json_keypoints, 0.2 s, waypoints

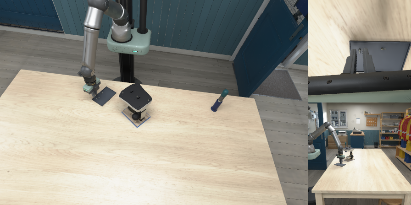R 520 -109 808, 1 0 -100, -91 41 -1, 12. Base. Camera 1221 251 1788, -57 4 -82, -7 99 9
{"arm": {"points": [519.3, -108.7, 928.2, 534.7, -115.7, 808.4, 505.4, -102.7, 808.1]}, "base": [0.0, 0.0, 0.000]}

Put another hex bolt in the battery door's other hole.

{"arm": {"points": [520.0, -108.2, 907.5, 533.9, -114.6, 787.6, 506.9, -102.3, 787.5]}, "base": [0.0, 0.5, 0.000]}
